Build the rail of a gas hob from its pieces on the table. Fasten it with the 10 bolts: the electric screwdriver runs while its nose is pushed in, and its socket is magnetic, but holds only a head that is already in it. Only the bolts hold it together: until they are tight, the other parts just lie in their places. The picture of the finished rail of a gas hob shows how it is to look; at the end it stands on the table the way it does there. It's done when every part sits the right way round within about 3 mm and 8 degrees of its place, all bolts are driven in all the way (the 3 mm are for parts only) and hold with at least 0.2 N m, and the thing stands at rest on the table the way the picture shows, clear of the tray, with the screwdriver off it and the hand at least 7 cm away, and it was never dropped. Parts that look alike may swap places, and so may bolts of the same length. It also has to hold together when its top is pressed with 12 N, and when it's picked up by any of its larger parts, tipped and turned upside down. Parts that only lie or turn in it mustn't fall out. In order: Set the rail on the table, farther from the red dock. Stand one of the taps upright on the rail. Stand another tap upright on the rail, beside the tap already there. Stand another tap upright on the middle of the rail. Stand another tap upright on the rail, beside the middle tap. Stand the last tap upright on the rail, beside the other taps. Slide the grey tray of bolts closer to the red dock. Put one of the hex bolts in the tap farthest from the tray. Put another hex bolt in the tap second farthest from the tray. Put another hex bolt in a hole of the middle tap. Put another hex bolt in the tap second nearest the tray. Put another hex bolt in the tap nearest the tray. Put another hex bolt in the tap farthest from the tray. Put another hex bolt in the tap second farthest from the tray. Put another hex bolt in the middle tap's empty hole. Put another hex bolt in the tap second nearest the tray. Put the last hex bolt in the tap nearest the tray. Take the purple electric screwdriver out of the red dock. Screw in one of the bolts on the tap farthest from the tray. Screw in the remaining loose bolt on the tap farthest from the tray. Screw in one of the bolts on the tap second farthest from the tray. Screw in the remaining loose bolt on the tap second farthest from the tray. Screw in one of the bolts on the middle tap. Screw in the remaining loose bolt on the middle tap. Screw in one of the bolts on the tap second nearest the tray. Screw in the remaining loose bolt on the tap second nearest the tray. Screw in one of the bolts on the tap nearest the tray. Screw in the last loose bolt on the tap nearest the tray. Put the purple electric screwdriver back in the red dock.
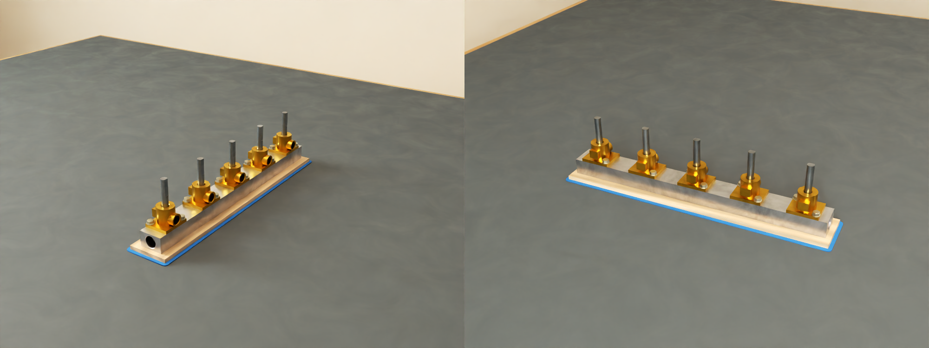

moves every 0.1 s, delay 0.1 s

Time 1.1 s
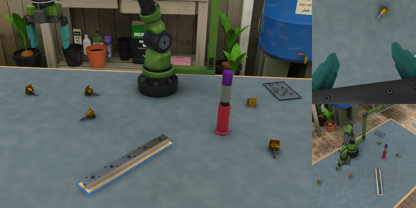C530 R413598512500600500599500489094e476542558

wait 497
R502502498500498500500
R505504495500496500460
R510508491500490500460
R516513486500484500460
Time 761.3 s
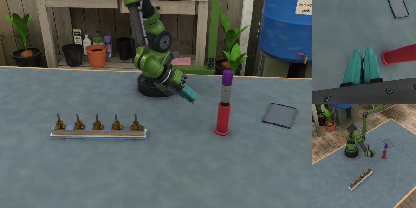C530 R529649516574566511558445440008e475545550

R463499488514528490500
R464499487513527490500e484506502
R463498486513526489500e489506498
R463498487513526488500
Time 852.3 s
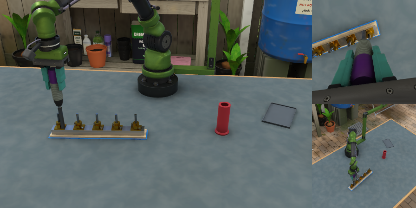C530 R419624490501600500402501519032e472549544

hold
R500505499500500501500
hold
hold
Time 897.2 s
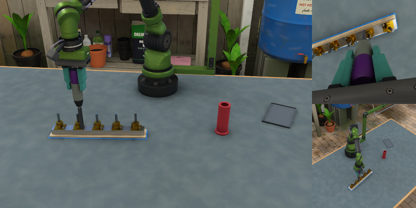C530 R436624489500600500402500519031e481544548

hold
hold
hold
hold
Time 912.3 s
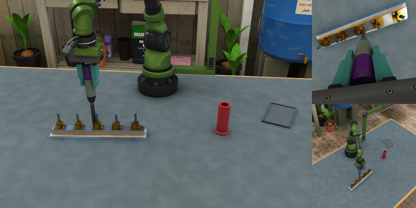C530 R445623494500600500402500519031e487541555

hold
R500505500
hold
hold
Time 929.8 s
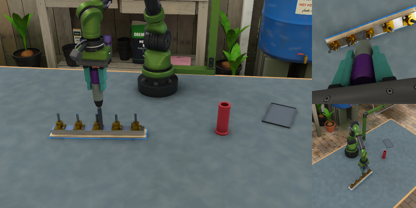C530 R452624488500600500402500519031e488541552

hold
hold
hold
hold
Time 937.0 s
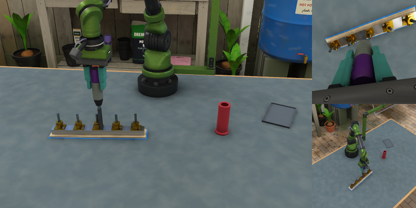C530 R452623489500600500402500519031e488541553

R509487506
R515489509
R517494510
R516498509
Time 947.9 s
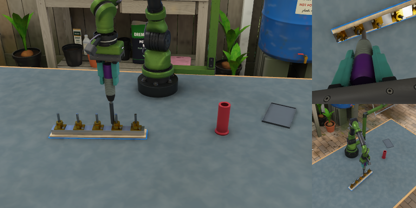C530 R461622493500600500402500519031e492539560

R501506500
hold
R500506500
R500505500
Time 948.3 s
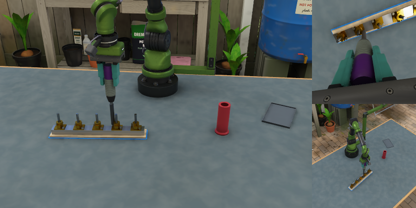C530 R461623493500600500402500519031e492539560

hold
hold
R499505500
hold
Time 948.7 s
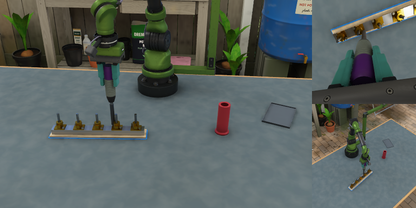C530 R461623493500600501402500519031e492539559

hold
R500504501
R500505501
hold
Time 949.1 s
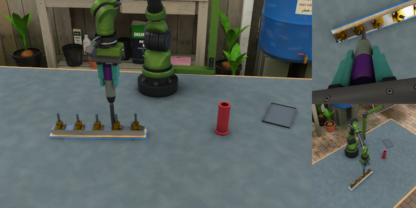C530 R461623493500600500402500519031e492539559

R500504500
hold
R501504501
R501505500
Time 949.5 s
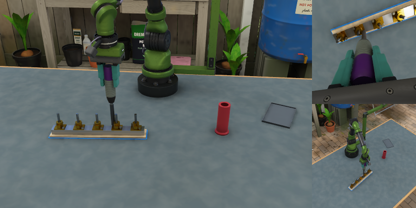C530 R461623493500600500402500519031e492539559

R500505500
hold
R500504501
hold
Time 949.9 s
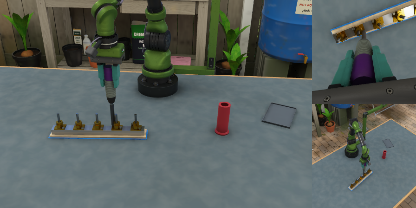C530 R461624493500600500402500519031e492539559

R500504500
hold
R500505500
hold
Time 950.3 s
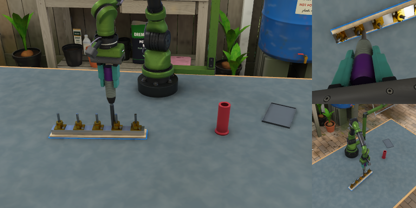C530 R461624493500600500402500519031e492539559

hold
hold
hold
hold
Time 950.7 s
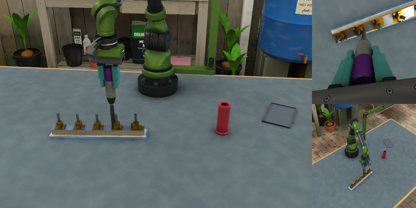C530 R461624493500600500402500518031e492539559

hold
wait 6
R500503501
R500501501
R499497501
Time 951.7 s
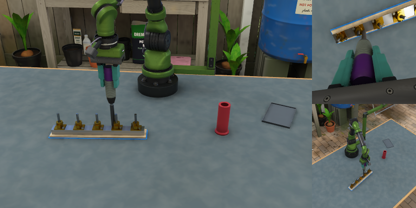C530 R461624494500600500402500519031e492539559

R498492501
R497488499
R497485493
R500488488
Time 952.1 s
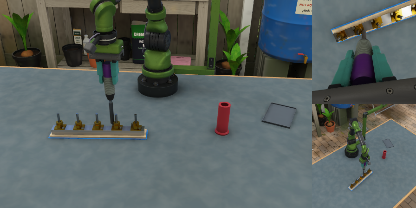C530 R460620493500600500402500519031e492539560

R506493484
R512497484
R516500491
R517502498
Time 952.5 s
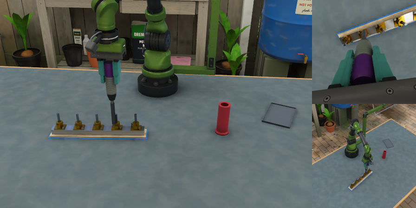C530 R463618487500600500402500519031e492540556

R512503503
R505504505
hold
hold
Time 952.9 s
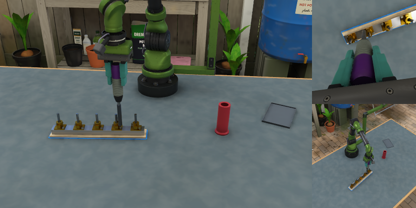C530 R468620488500600500402500519031e493539558

hold
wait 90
R500501501
R500503501
R500504500
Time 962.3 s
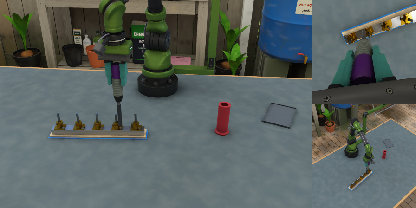C530 R468620488500600500402500519031e493539558

R500505499
R500505499
R500505500
R499504500
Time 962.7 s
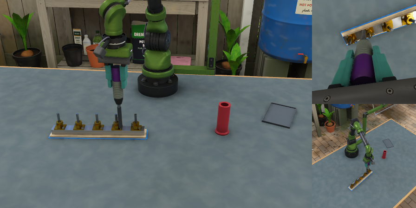C530 R468622488500600500402500519031e493539557

R499505500
R500505500
hold
R500504501
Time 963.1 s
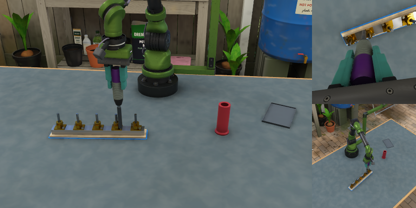C530 R468623488500600500402500519031e493539557

R500505501
hold
hold
hold
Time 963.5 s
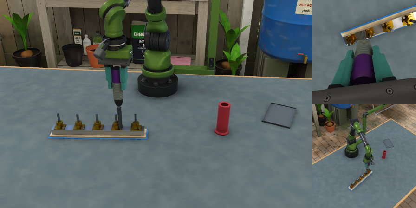C530 R468623488500600500402500519031e493539557

hold
hold
R500505501
hold
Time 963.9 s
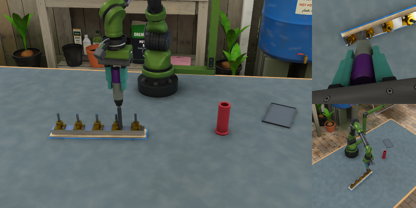C530 R468623488500600500402500519031e493539557

hold
R500504500
hold
hold
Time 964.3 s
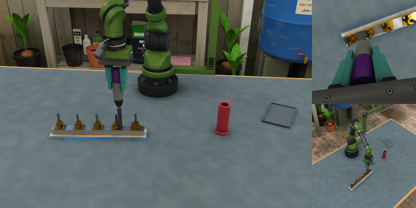C530 R468623488500600500402500519031e493539557

R500504500
hold
R501504500
hold
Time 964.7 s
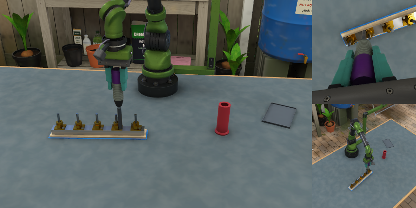C530 R468623488500600500402500519031e493539556

R500504501
R500504501
R500505500
hold
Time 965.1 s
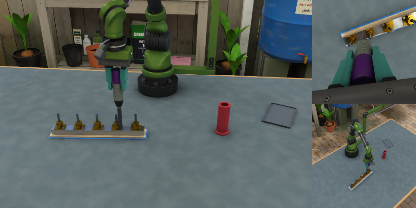C530 R468624488500600500402500519031e493539557

hold
hold
hold
hold
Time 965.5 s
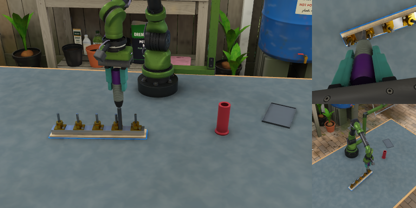C530 R468624488500600500402500519031e493539556

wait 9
R500502501
R500499501
R501494501
R503490502
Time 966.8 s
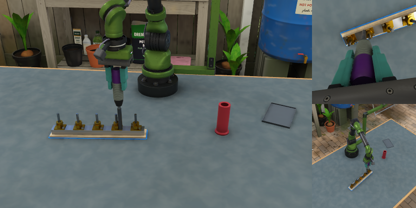C530 R468623488500600500402500519031e493539557

R509487506
R514489509
R517495511
R517500510
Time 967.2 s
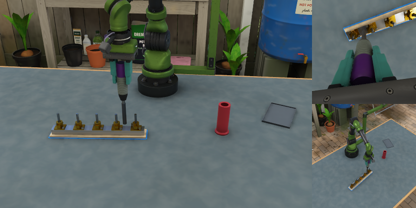C530 R472619491500600500402500519031e494538561

R513502507
R507501504
R503500502
hold
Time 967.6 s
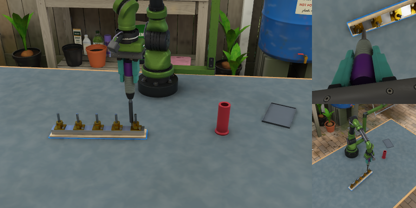C530 R477620494500600500402500519031e496538565

hold
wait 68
R500500499
R501502499
R501503499
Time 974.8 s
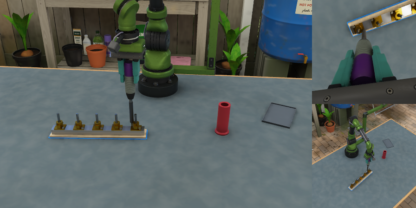C530 R477620493500600500402500519031e496538565

R500503499
R500502499
R500502500
R500504500
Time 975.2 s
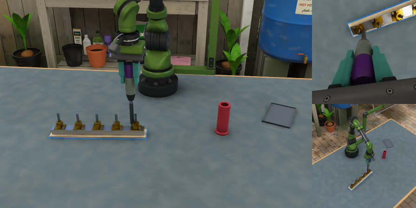C530 R477621493500600500402500519031e496538564

R500505500
R500505499
R500506499
R500506500
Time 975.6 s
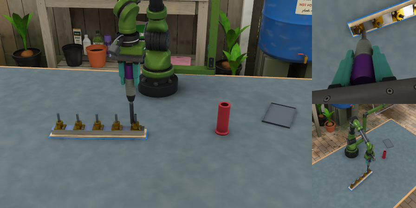C530 R477622493500600501402500519031e496538563

R499506500
R500505500
R500505500
hold
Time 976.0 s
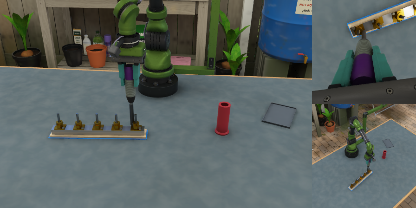C530 R477623493500600500402500519031e496538563

hold
R499504501
hold
hold
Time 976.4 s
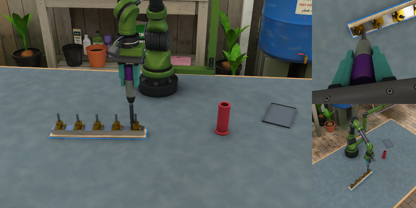C530 R477623493500600500402500519031e496538563

R500504500
hold
R500505500
hold
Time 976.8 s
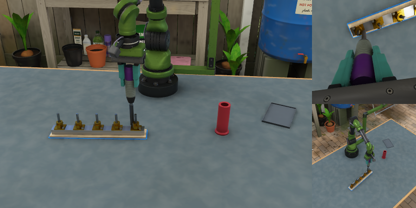C530 R477623493500600500402500519031e496538563

hold
hold
hold
hold
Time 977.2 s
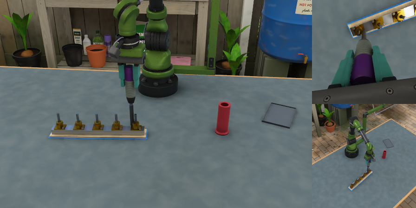C530 R477624493500600500402500519031e496538563

hold
R499504500
hold
R499504500
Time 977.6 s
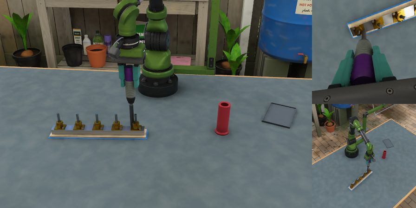C530 R477624493500600501402500519031e495538563

hold
hold
hold
R500504500
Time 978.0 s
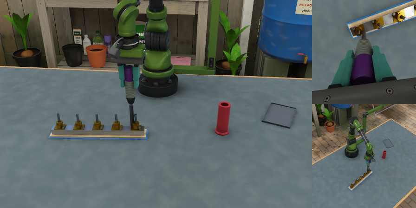C530 R477624493500600501402500518031e495538562

hold
hold
hold
hold
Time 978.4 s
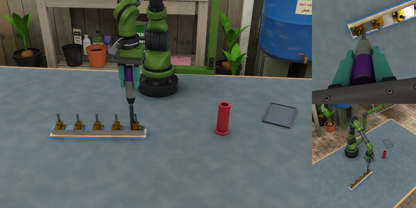C530 R477624493500600501402500519031e495538562

hold
hold
hold
hold
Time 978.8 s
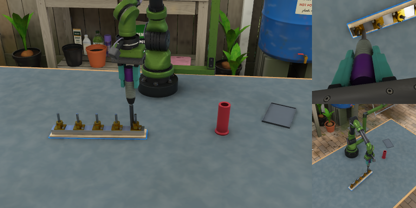C530 R477624493500600501402500519031e495538562

hold
hold
hold
hold
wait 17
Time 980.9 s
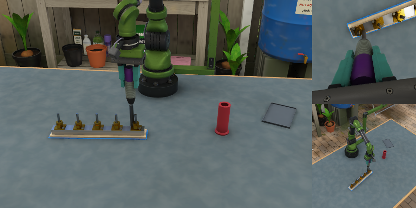C530 R477624493500600501402500519031e495538562

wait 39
R499503500
R499500500
R499496500
R498492500
R497488498
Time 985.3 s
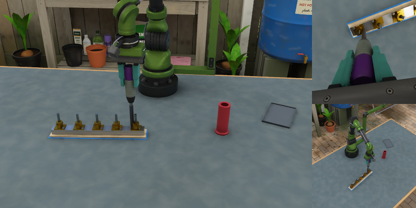C530 R477623493500600500402500519031e495538563

R496485492
R500490487
R507494483
R514498486
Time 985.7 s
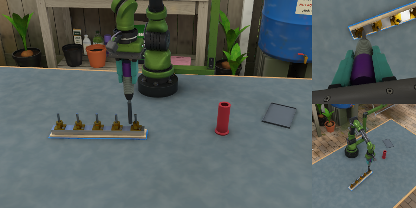C530 R476618489500600500402500519031e495538561

R518501494
R515503501
R509504504
R504506504
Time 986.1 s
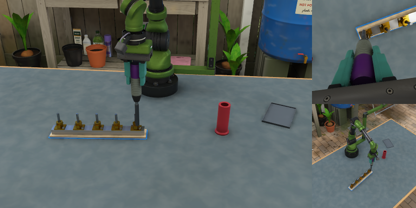C530 R483619487499600500402499519031e496539560

hold
hold
hold
hold
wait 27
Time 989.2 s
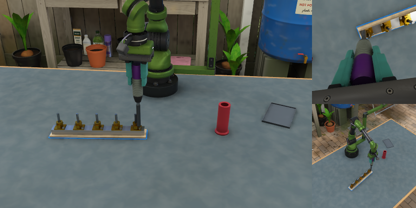C530 R483619487499600500402500519031e496538560

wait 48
R500504501
R501505501
R501505501
R500506501
